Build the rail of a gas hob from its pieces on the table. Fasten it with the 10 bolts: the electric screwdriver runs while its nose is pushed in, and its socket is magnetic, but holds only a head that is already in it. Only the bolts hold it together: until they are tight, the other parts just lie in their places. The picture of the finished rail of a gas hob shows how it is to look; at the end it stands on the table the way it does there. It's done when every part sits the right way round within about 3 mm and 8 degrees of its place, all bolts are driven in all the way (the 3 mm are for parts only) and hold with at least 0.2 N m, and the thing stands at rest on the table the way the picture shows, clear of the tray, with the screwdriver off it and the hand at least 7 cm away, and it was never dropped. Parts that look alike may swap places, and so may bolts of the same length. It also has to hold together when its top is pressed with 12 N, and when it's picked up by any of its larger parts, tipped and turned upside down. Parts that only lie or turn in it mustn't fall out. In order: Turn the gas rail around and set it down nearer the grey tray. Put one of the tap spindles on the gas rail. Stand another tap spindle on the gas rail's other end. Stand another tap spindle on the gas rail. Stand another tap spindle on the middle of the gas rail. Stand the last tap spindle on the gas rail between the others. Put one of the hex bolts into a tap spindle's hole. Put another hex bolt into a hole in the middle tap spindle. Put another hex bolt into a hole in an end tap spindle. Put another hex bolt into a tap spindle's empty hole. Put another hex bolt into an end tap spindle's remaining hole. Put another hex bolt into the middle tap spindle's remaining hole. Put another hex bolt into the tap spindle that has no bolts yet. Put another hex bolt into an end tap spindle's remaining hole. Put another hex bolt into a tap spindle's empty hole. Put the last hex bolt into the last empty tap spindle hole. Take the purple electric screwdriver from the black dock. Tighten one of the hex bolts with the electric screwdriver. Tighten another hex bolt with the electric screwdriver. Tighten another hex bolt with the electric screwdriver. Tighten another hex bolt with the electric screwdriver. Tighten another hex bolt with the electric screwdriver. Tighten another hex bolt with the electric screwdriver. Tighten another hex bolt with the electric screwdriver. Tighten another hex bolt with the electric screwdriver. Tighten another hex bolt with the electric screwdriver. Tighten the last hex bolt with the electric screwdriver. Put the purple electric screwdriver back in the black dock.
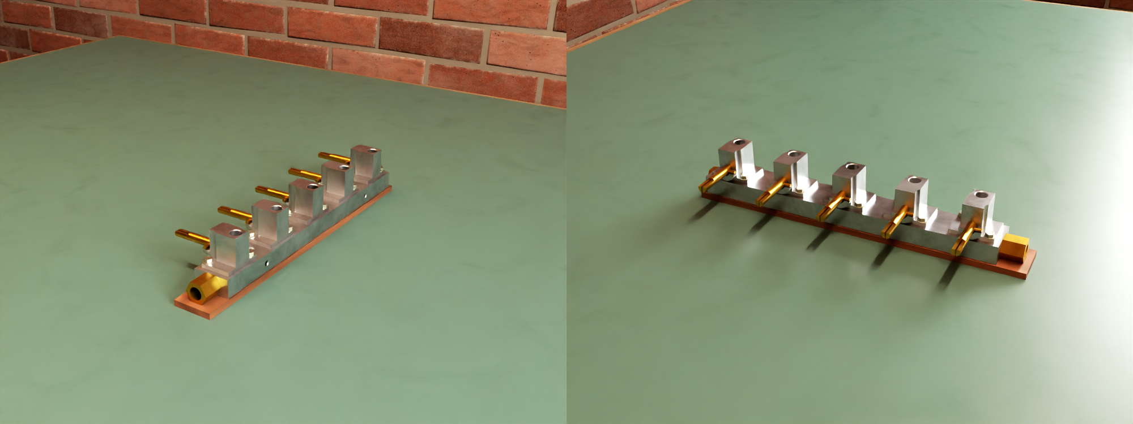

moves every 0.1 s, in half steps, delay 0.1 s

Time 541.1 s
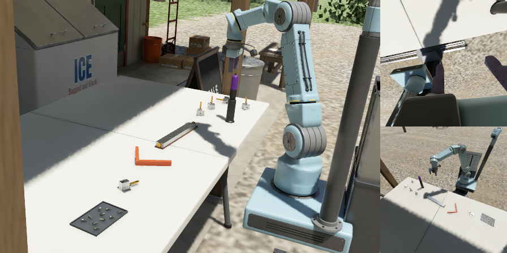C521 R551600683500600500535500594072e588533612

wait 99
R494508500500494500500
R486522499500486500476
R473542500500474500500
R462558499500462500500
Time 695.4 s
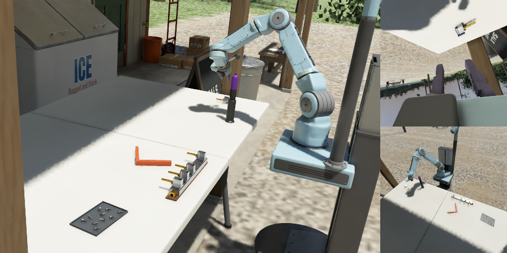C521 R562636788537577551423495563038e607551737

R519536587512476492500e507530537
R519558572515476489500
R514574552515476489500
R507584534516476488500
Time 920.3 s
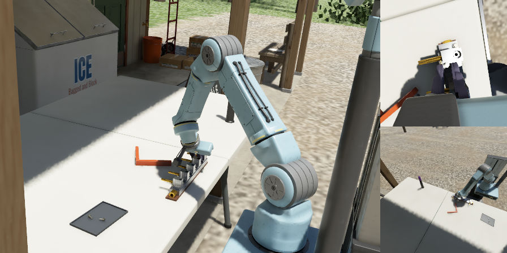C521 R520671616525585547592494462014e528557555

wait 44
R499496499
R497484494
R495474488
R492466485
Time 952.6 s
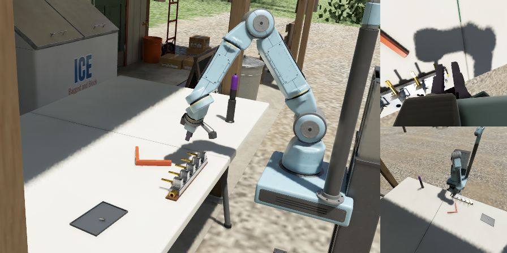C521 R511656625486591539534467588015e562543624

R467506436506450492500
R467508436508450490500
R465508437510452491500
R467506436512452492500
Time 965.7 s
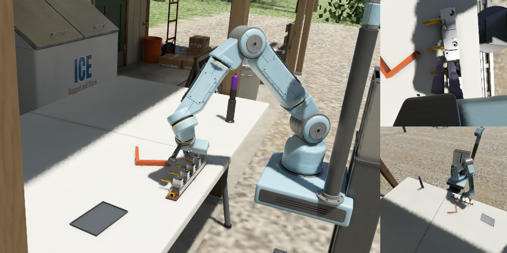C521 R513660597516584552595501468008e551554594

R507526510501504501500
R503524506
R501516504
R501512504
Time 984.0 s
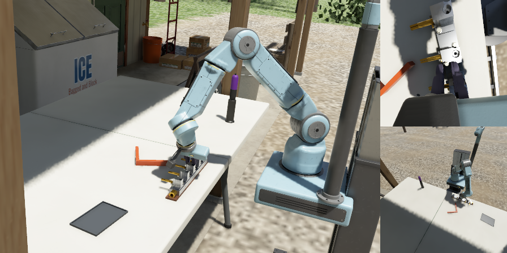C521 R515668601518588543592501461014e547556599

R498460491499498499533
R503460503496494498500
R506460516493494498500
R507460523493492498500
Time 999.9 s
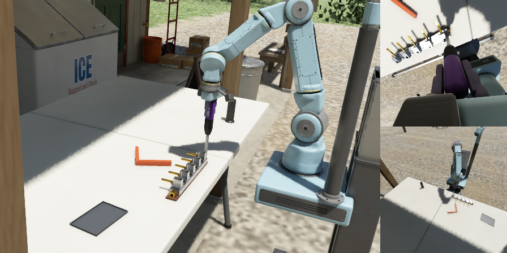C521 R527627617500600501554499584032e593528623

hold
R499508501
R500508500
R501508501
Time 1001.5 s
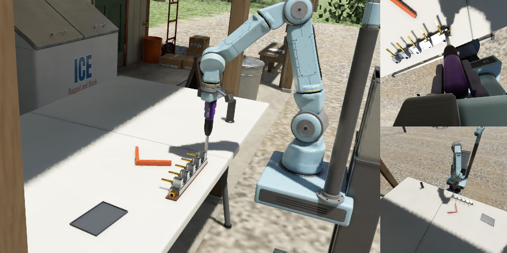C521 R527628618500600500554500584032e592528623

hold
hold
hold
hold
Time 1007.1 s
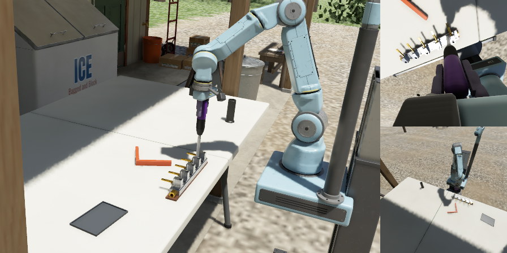C521 R520626613500600500553500585032e587530624

R500510500
hold
R500508500
R499508501
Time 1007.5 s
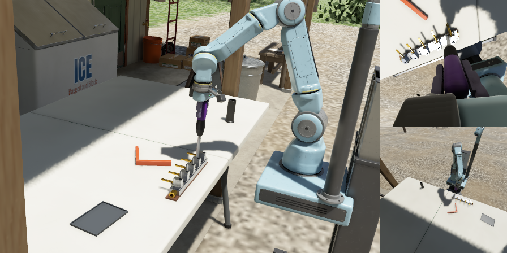C521 R520627612500600500553500585032e586530624

hold
R500508500
R500508500
R500510500
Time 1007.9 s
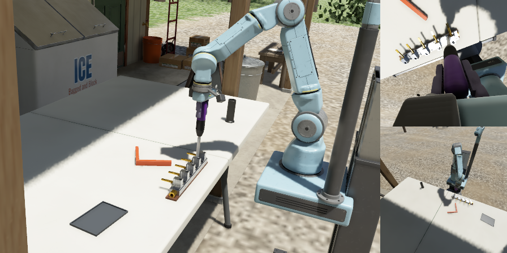C521 R520627612500600500553500585032e586530624

hold
hold
hold
hold
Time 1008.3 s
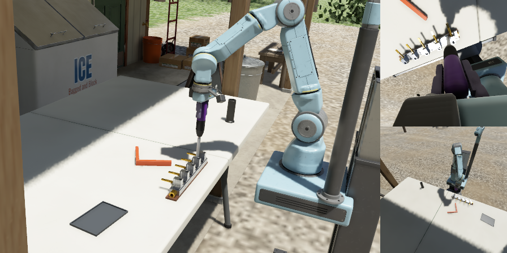C521 R520628612500600500553500585032e586530624

R500510500
hold
hold
hold
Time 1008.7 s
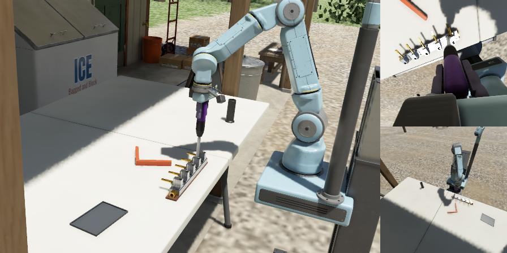C521 R520628612500600500553500585032e586530624

R500510500
hold
R500510500
hold
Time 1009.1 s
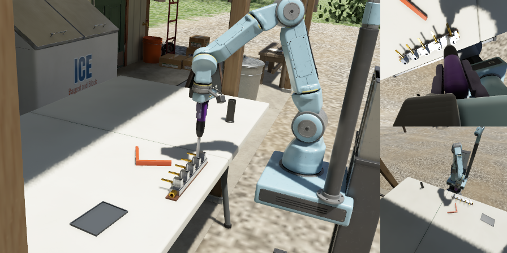C521 R520628612500600501553500585032e586530624

hold
hold
hold
hold
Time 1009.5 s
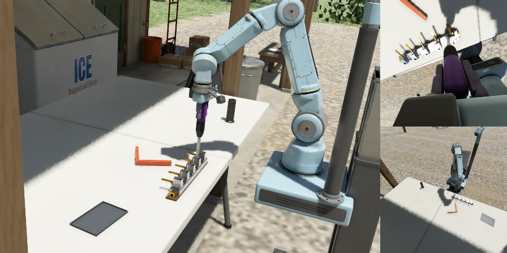C521 R520628612500600500553500585032e586530624

hold
hold
hold
hold
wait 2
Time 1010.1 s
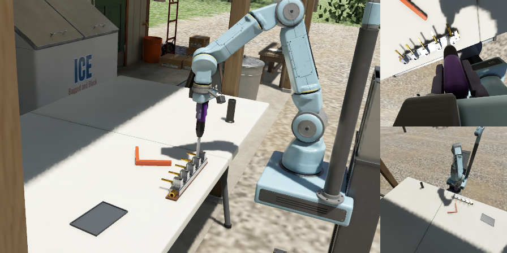C521 R520628612500600500553500585032e586530624

hold
hold
R500502500
R500494500
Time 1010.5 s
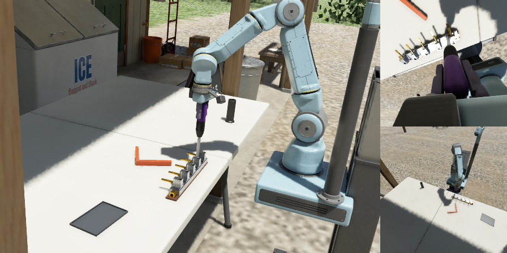C521 R520628612500600500553500585032e586530624

R500488500
R500484497
R499476493
R501474489
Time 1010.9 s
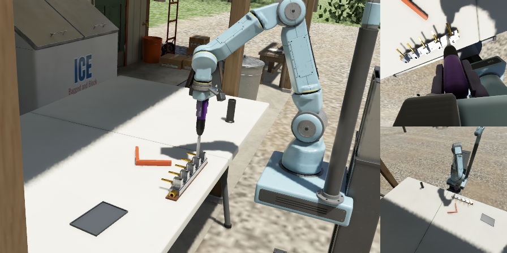C521 R520625612500600500553500585032e588530623

R507480481
R514486471
R514496471
R511502479
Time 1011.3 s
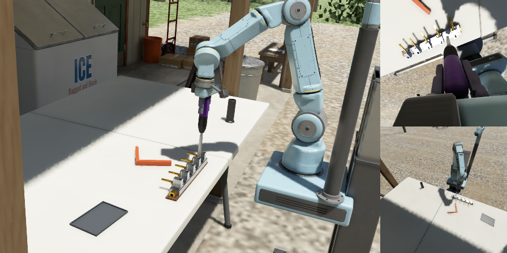C521 R522622607500600500553500585032e590529621

R506506486
R502508490
R499508493
R500506497
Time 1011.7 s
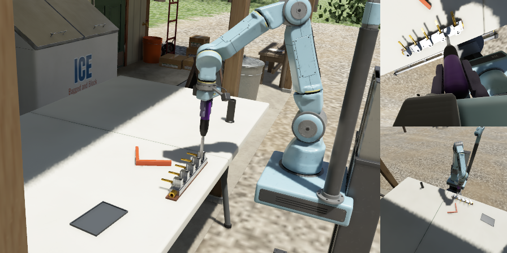C521 R523624604500600500553500585032e590529620

R501502499
hold
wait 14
R499498499
R497500497503500500500
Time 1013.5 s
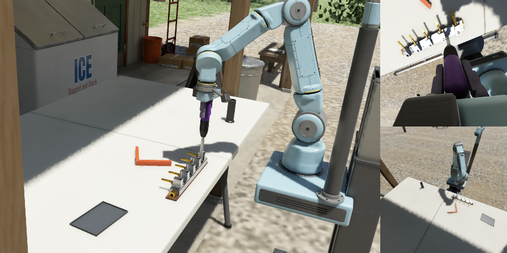C521 R523624604500600500553500585032e589529620

R497502497
R499504499
R500504500
R500504500
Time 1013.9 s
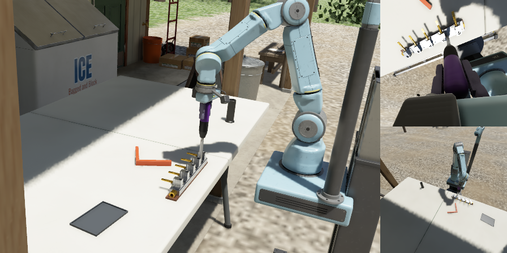C521 R522625604500600501553499585032e588529620

R500506500
hold
hold
R501506501
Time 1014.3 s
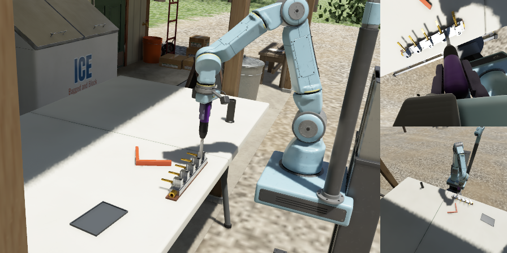C521 R522626603500600501553499585032e588529620

hold
R500508503
R499510501
R499512501
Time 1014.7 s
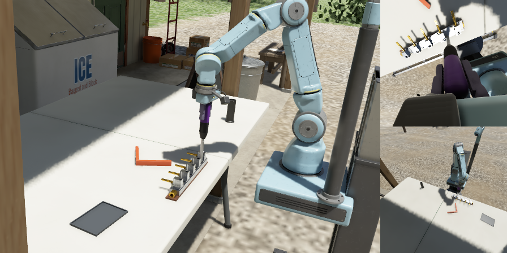C521 R522626604501600501553499585032e588529620

R499512501
R499512501
R498514504
hold
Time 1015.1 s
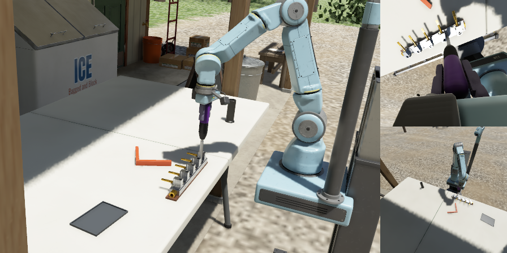C521 R522626604500600501553500585032e587529620

hold
hold
R501514501
R501514501
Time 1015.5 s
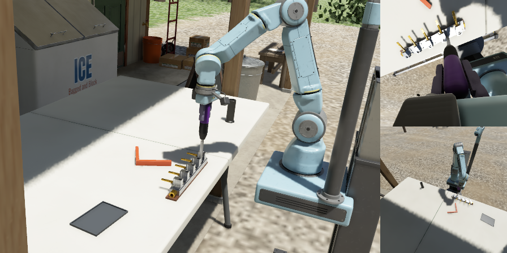C521 R522627603500600501553499585032e587530620

hold
hold
R500512503
hold
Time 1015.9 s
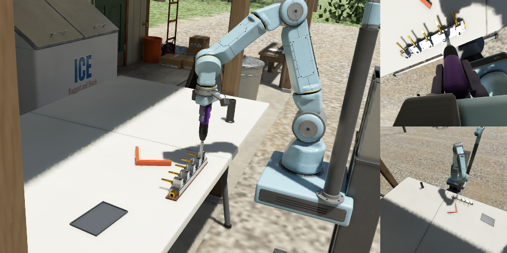C521 R522627603500600501553500585032e587530620

hold
R501510501
hold
hold
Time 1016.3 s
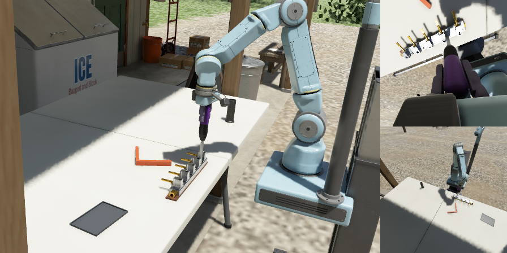C521 R522628603500600501553500585032e587530620

R500510503
hold
R501510501
R501510501
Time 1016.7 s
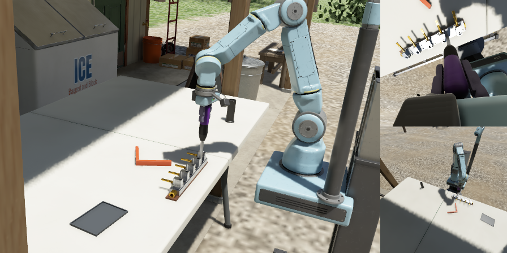C521 R522628603500600501553500585032e587530621

hold
hold
R501510501
hold
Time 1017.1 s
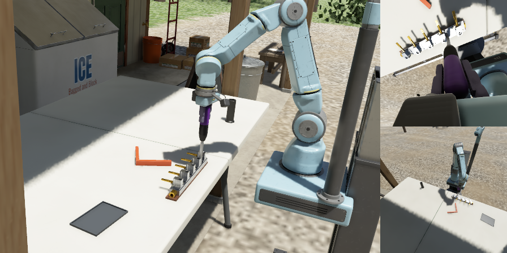C521 R522628603500600501553500585032e587530620

hold
hold
hold
hold
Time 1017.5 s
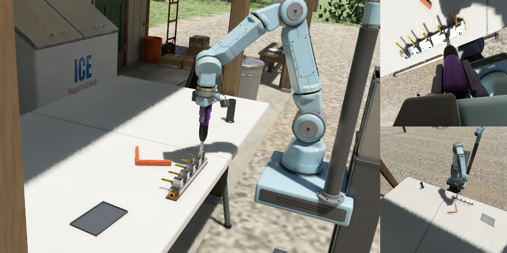C521 R522628603499600501553500585032e587530620

hold
hold
hold
hold
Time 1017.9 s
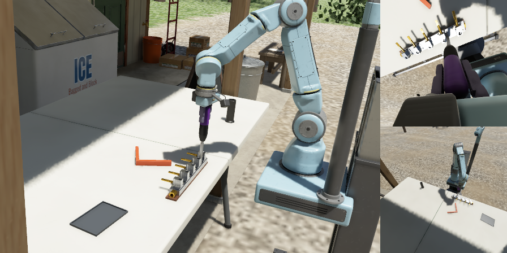C521 R522628603499600501553500585032e587530620

hold
hold
hold
hold
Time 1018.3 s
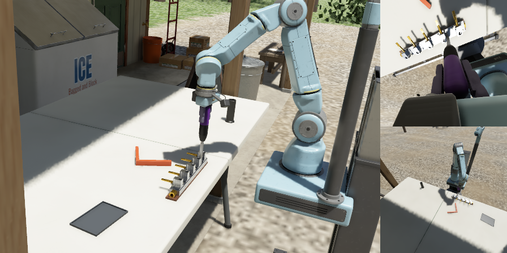C521 R522628603499600501553500585032e587530620

hold
hold
hold
hold
hold
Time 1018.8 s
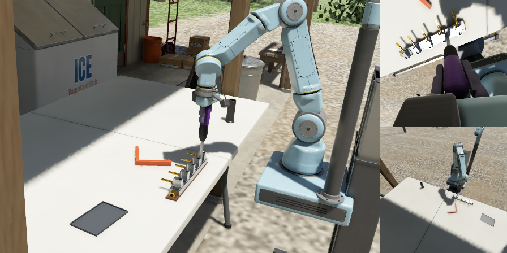C521 R522628603499600501553500585032e587530620

hold
hold
R500504503
R500496503
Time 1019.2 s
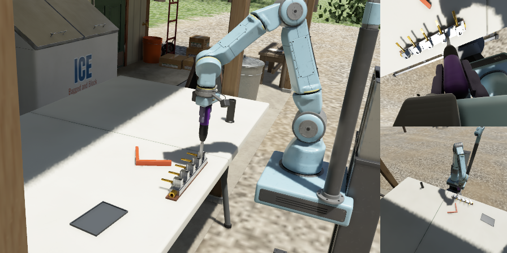C521 R522628603499600501553500585032e587530620

R501490501
R501486501
R501476504
R502468509
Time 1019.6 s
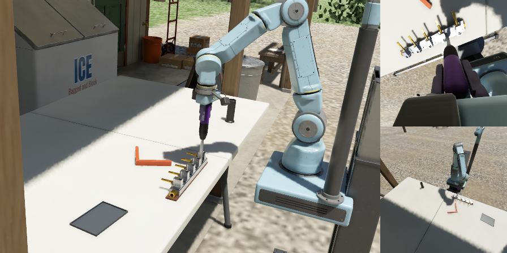C521 R522626604500600501553500585032e588529620

R502464509
R501454507
R486458488
R464472463
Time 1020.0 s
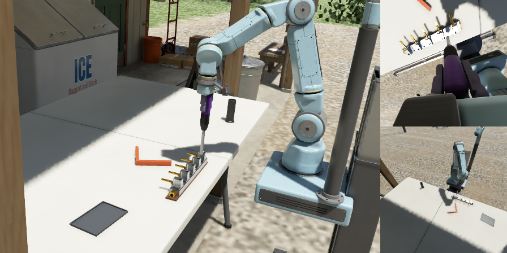C521 R523617605500600501553499585032e593528619

R454496458499500499500
R462516467e450518510
R478526485
R492526497
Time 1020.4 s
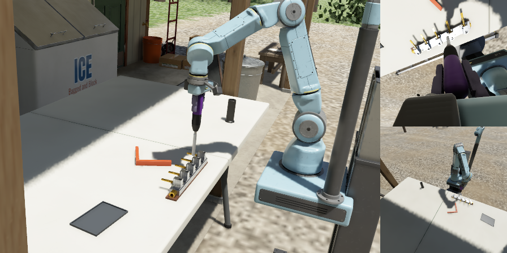C521 R514618597500600500553499585032e585530620

R503522503
R504520504
R503514503
R500510503
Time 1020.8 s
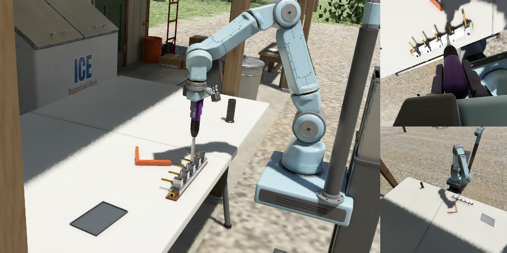C521 R514623598500600500553500585032e582532621

hold
R501502501
hold
hold
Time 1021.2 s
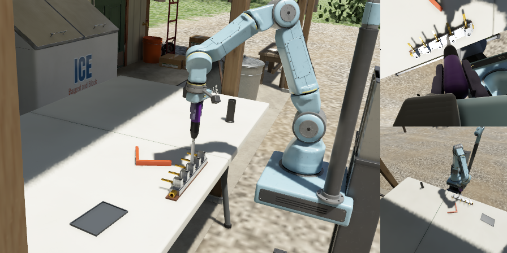C521 R514624598500600500553500585032e581532621

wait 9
R501500501501500501500
R503504503
R501506501
R500506500
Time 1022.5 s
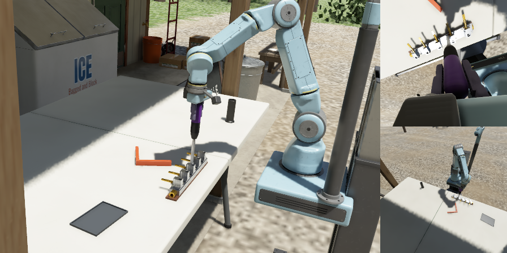C521 R515625599499600501553500585032e581532621

R500504500
R500506500
R500508500
hold
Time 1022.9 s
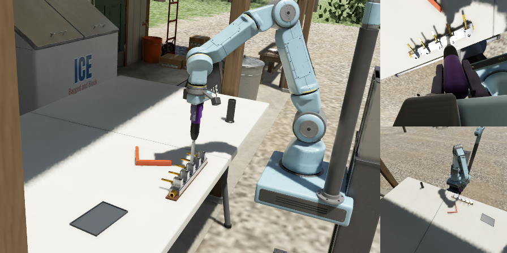C521 R514626598499600501553500585032e581532621

R500506500
R500508500
R500510500
R499512501
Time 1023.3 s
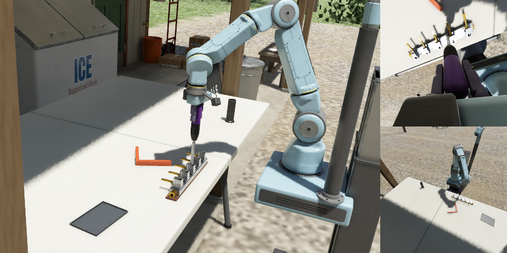C521 R514626598499600500553500585032e580532621

R500512500
R499512501
R500514503
hold
